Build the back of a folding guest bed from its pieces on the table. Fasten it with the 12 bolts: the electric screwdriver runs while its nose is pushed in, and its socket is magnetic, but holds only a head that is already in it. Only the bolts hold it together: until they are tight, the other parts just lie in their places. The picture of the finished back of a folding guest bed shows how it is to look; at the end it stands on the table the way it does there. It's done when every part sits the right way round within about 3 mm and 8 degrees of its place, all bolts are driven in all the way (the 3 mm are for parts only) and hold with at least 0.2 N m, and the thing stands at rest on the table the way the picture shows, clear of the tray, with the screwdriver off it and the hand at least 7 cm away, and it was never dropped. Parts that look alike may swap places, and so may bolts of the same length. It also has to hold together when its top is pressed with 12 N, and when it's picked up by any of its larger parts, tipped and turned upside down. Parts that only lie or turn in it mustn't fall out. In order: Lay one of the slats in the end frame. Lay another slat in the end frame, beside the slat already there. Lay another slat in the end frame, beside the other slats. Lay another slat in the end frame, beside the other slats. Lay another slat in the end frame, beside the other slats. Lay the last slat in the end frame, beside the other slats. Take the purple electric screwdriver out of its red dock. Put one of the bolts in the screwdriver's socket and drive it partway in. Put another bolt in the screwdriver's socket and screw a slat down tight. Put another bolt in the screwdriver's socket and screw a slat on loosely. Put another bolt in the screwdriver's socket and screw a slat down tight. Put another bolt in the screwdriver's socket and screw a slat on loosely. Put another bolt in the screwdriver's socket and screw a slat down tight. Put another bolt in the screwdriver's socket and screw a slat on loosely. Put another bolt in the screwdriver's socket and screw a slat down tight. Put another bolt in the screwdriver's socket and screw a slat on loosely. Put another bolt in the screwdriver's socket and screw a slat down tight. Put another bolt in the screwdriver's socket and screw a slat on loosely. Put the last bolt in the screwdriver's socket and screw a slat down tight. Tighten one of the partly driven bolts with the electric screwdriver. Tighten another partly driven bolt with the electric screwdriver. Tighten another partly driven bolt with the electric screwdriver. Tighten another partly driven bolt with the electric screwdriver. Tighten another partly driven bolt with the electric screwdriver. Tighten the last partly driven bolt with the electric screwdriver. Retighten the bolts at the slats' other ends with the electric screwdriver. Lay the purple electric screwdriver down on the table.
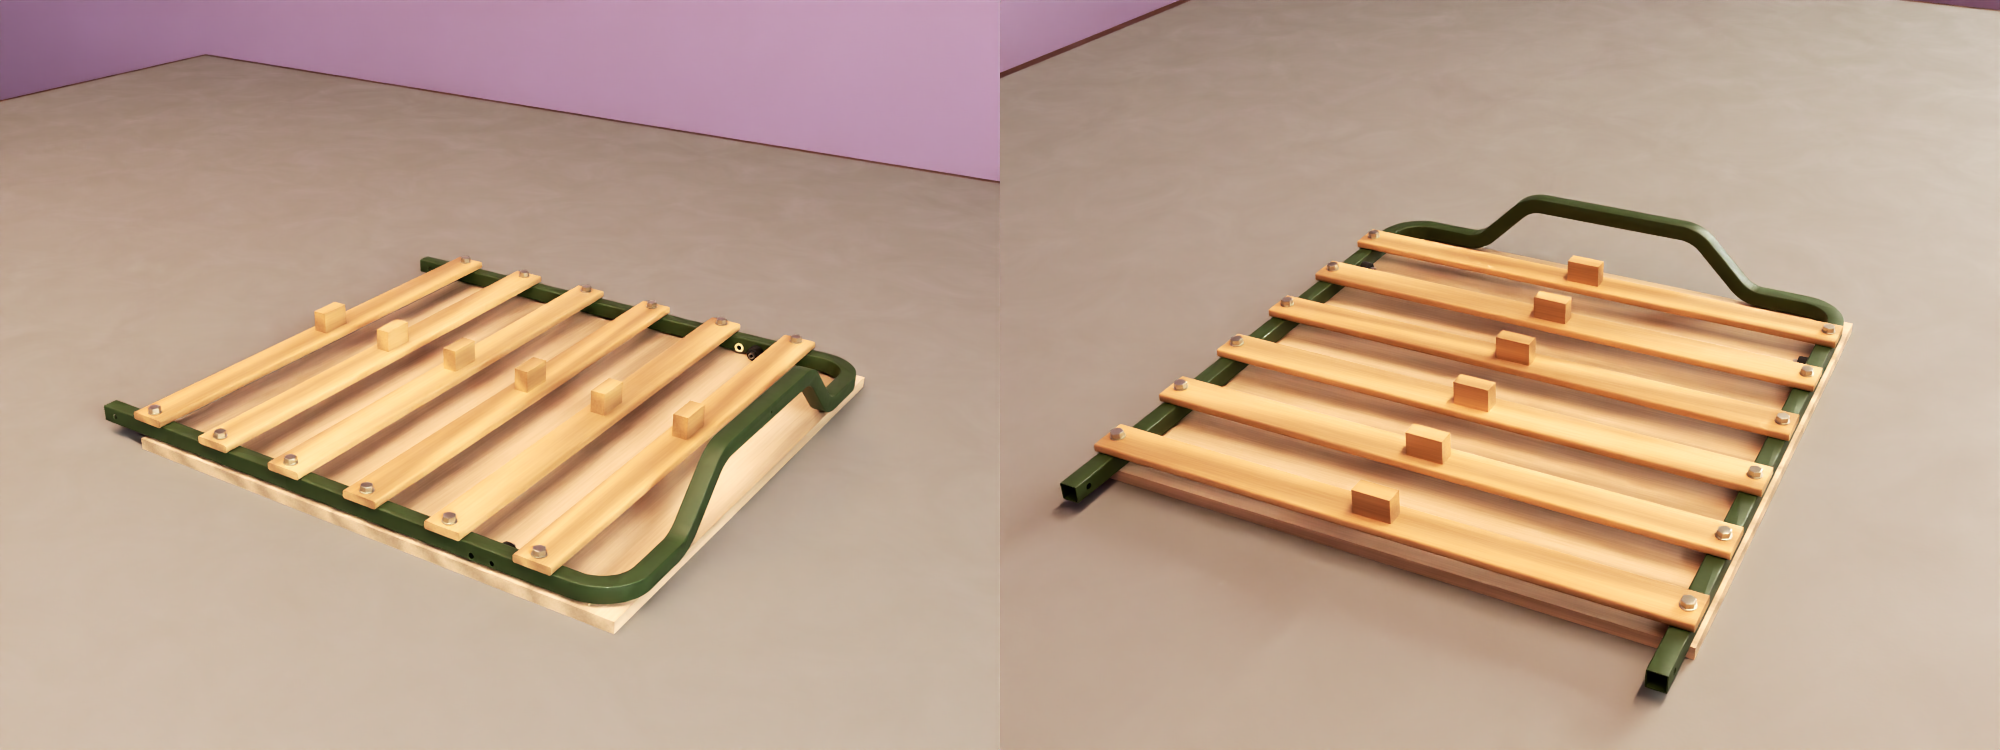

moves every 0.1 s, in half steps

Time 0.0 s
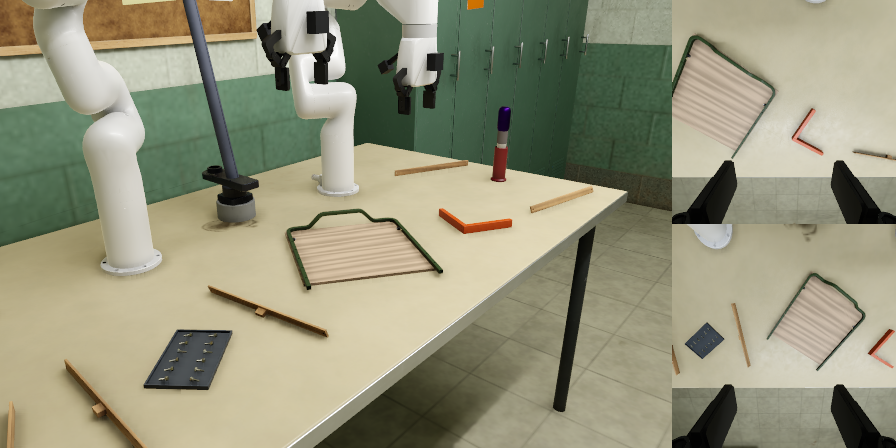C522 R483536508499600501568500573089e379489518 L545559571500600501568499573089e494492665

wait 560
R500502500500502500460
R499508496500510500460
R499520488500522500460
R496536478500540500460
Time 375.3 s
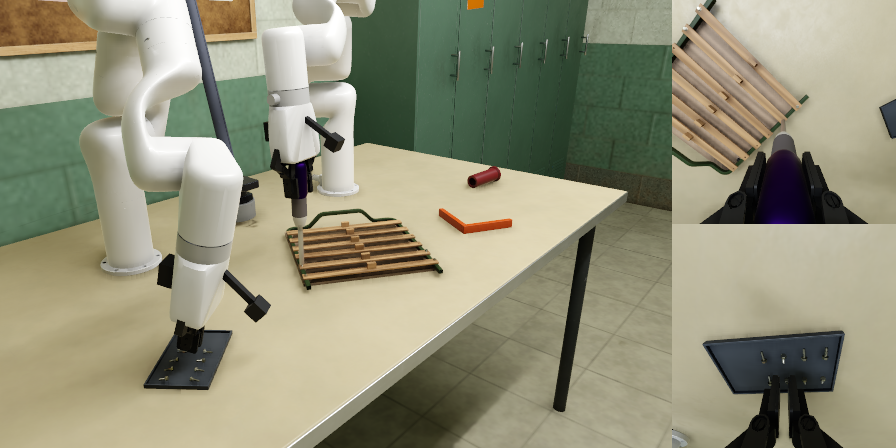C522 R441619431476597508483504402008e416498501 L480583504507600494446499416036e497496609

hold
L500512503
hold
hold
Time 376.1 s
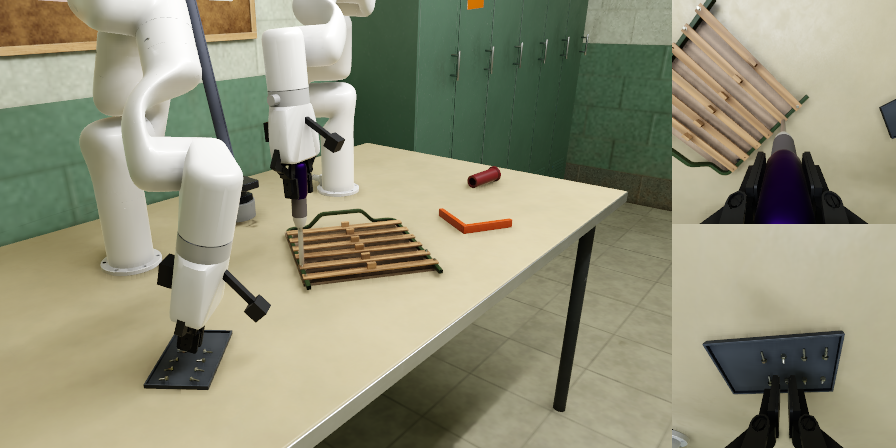C522 R441619431476597508483504402008e416498501 L480584504507600494446499416036e497496609

hold
hold
L501512502
hold
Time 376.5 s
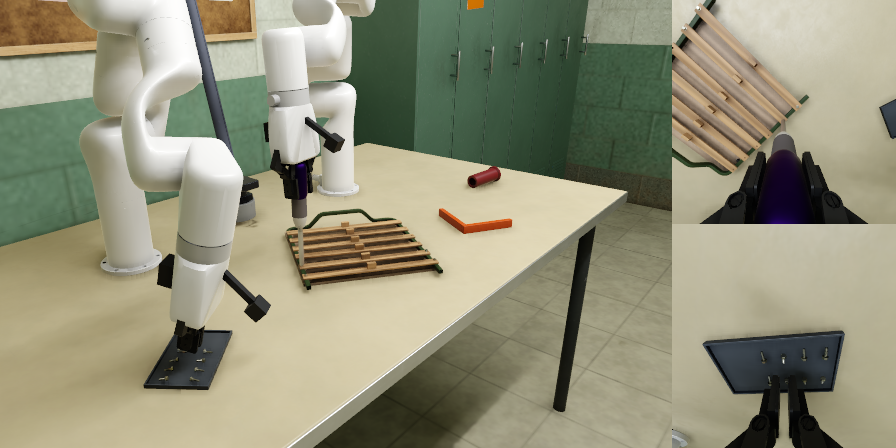C522 R441619431476597508483504402008e416498501 L480584504507600494446498416036e497496609

hold
L500512500500500500500
hold
hold
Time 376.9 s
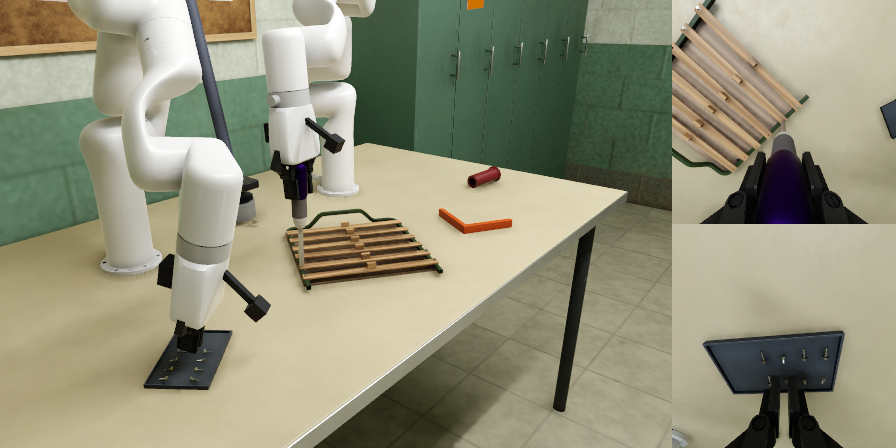C522 R441619431476597508483504402008e416498501 L480584504507600494446499416036e497496609

hold
hold
L500512503
hold
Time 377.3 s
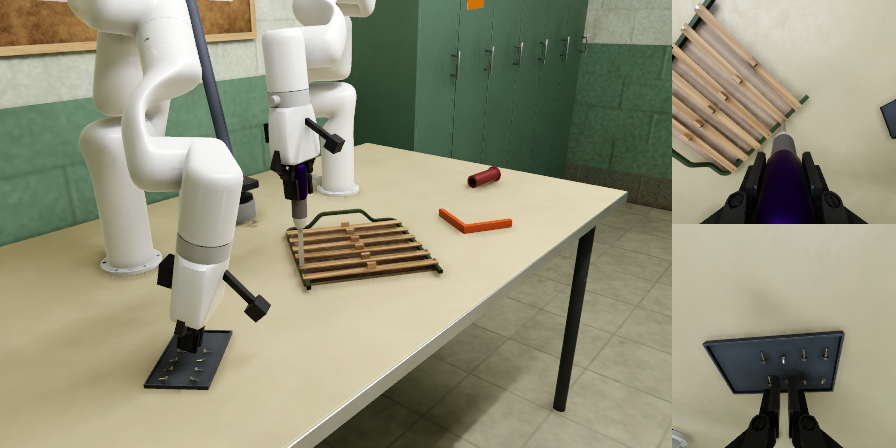C522 R441619431476597508483504402008e416498501 L480584504507600494446499416036e497496609

hold
hold
hold
L501512502
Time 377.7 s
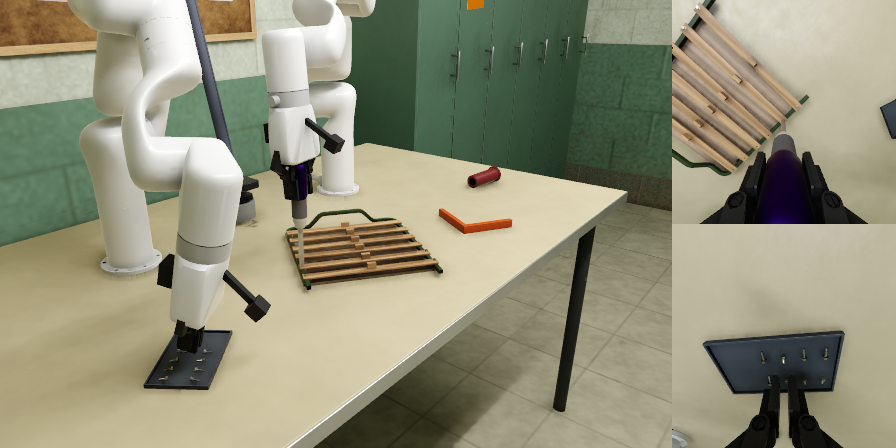C522 R441619431476597508483504402008e416498501 L480584504507600494446499416036e497496609

hold
hold
hold
hold
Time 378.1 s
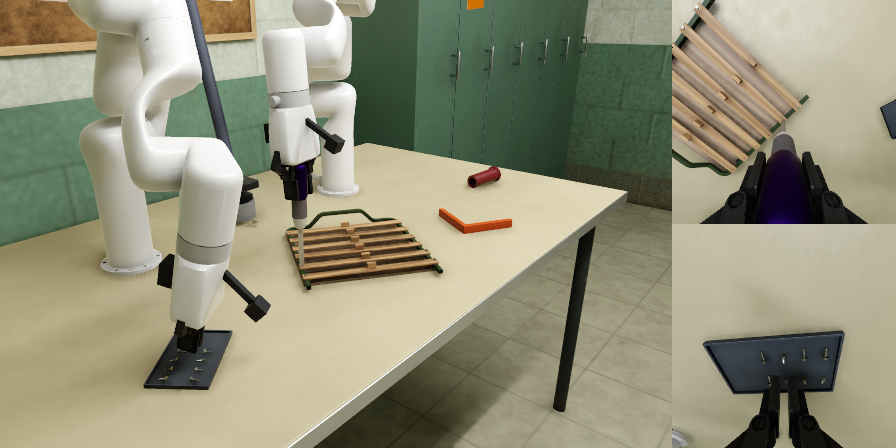C522 R441619431476597508483504402008e416498501 L480584504507600494446499416036e497496609

hold
hold
hold
hold
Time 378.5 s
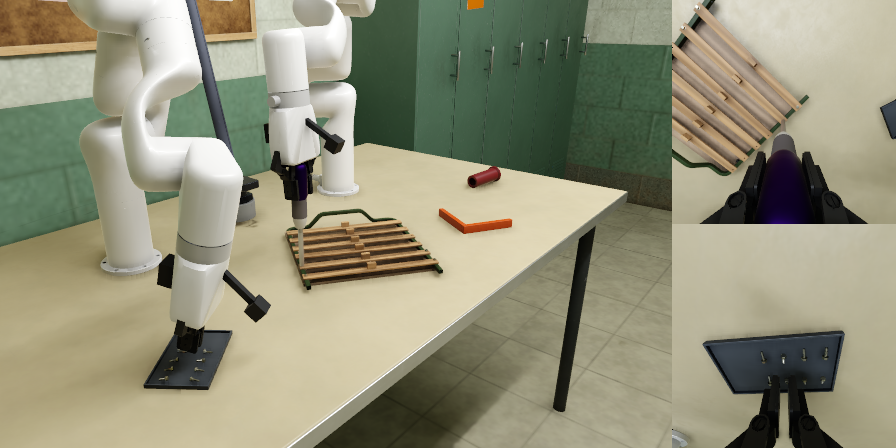C522 R441619431476597508483504402008e416498501 L480584504507600494446499416036e497496609

hold
hold
hold
hold
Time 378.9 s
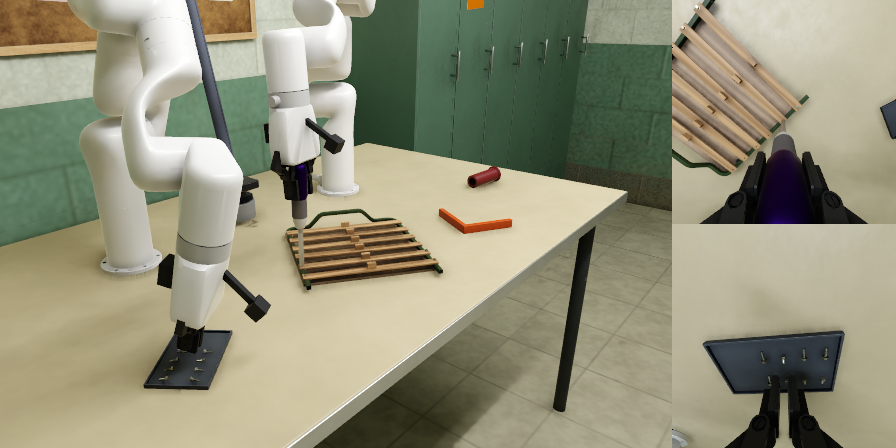C522 R441619431476597508483504402008e416498501 L480584504507600494446499416036e497496609

hold
hold
hold
hold
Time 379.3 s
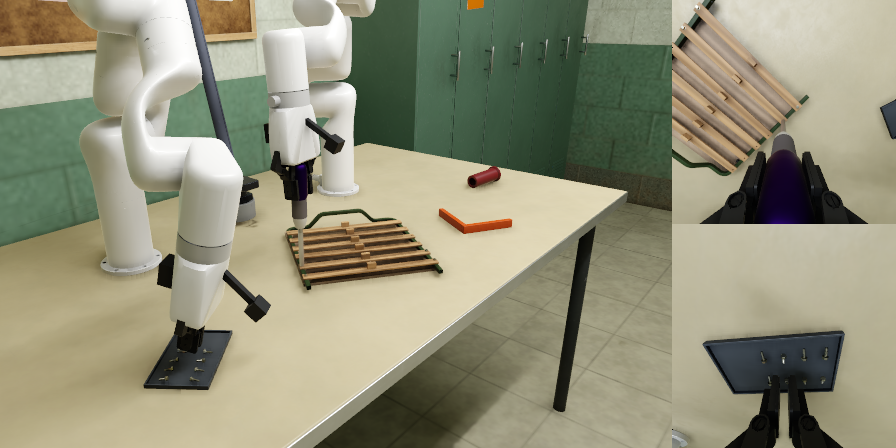C522 R441619431476597508483504402008e416498501 L480584504507600494446499416036e497496609

hold
hold
hold
hold
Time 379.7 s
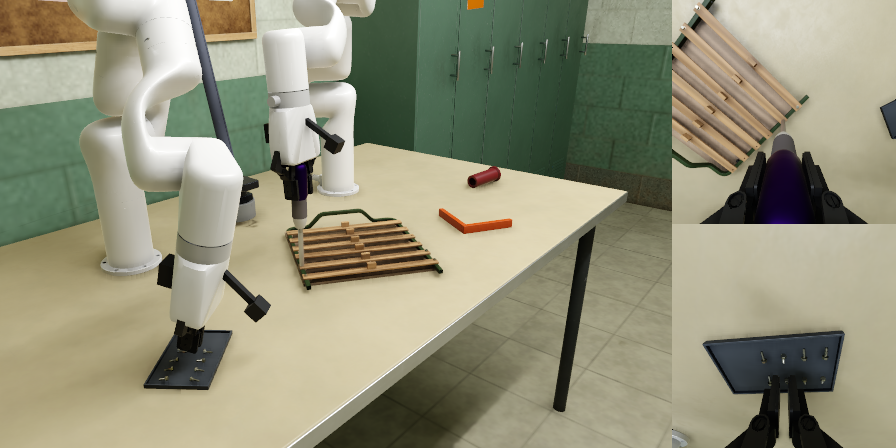C522 R441619431476597508483504402008e416498501 L480584504507600494446499416036e497496609

hold
hold
hold
hold
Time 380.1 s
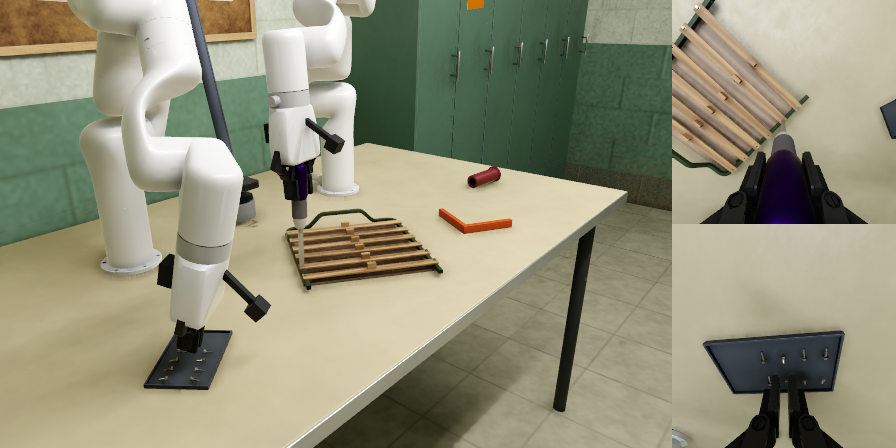C522 R441619431476597508483504402008e416498501 L480584504507600494446499416036e497496609

R500502500 L501510502
R500506500 L501508502
R501510502 L500504503
R501514502 L499502508494500499500
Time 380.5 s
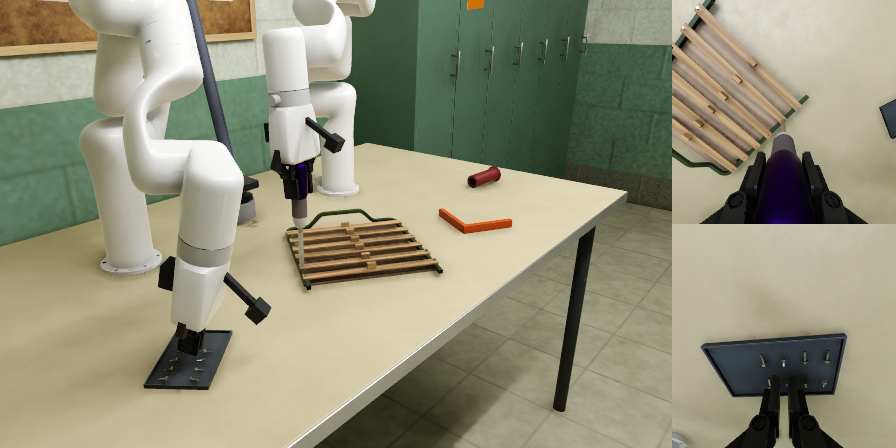C522 R441620431476597508483504402008e416498500 L480584504507600493446498416036e497496609

R501516502498502501500 L496500518488500497500
R498516501 L492500532478500494500
R500516500 L489504544471500492500
R500514500 L488510553465500491500
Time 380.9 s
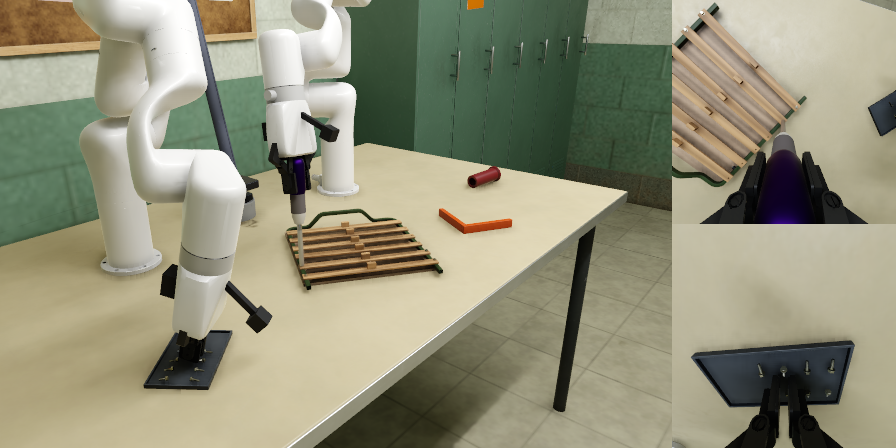C522 R441624431475597508482504402008e418499500 L478584512512596475446485417036e496491621

R501510502 L487514555463500491500
R500504500 L488516553465500491500
R500504500500500500492 L487516545472502494500
L487508533483502498500
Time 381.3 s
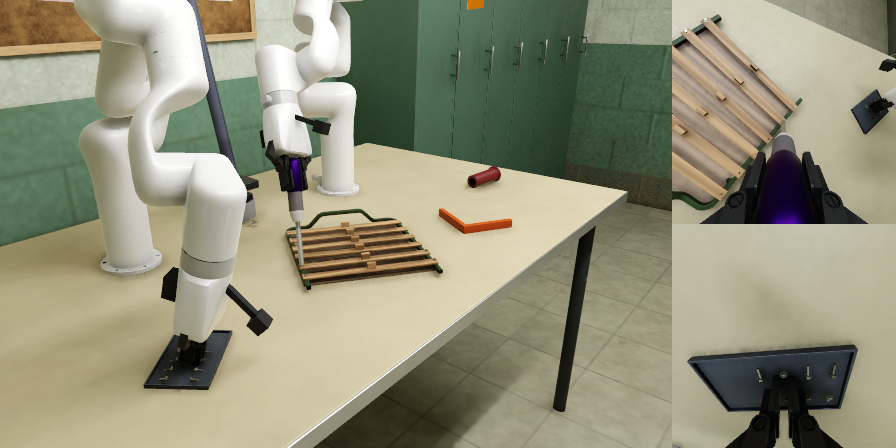C522 R441625431475597508482503402008e419500499 L476587522517585451444467424036e495489637

L488500524492500499500
L488492514
L491488512
L492486509
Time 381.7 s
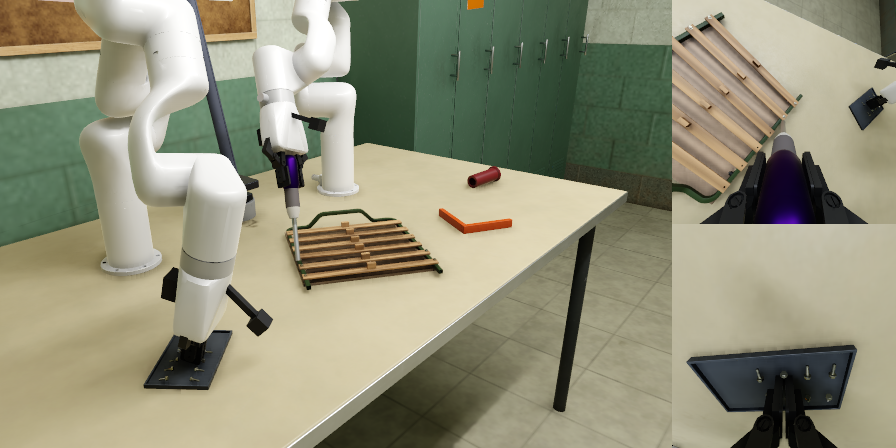C522 R441625431475597508482503402002e419500499 L474586526517585449444466424036e495488642

L493492508
hold
L498498501
hold
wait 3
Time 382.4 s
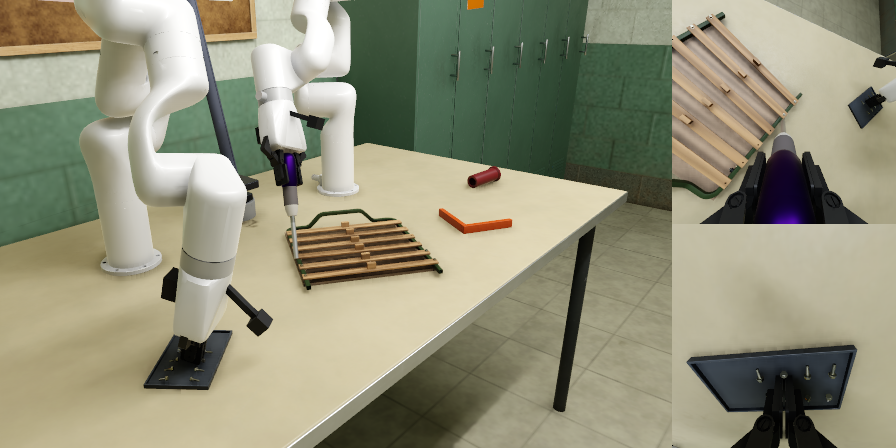C522 R441625431475597508482503402002e419500499 L473585527517585449444466425036e495488643

hold
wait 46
R498498501 L499492498
R498492501 L498486494501498502500
R501480504503498498500 L492470483504494505500
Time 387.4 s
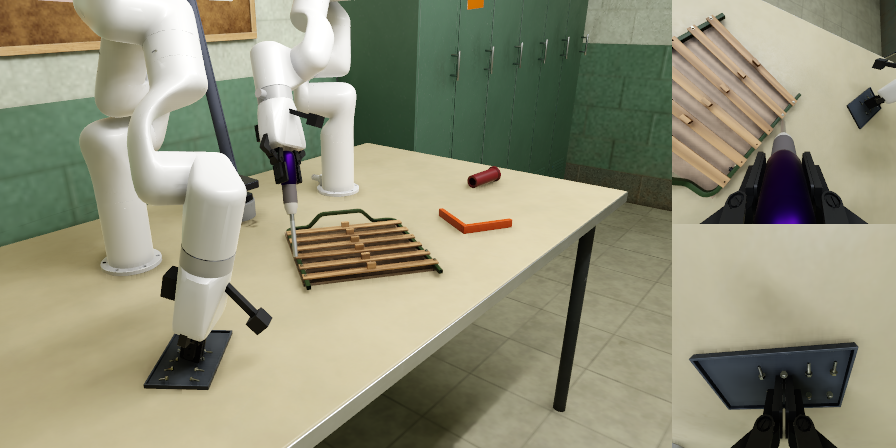C522 R441624431475597508482504402002e418500499 L473584526517585450444466424036e495488643

R505470509505494494500 L488456471511490507500
R506470524515488486500 L480442455515486509500
R509476544526478478500 L475434441521482511500
R512484561534468466500 L470436432525478513500
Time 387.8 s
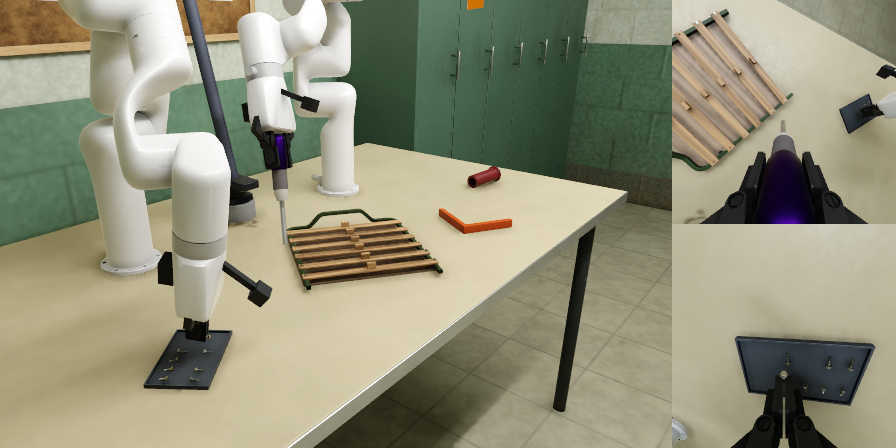C522 R442618436484597516492515401002e412496501 L469573517515591461455472415036e495489635

R519492577540460457500 L466440427525476513500
R519496584541458448500 L466450420526476510500
R523496588540456441500 L463454410525476509500
R522496584536460439500 L465472416523478507500
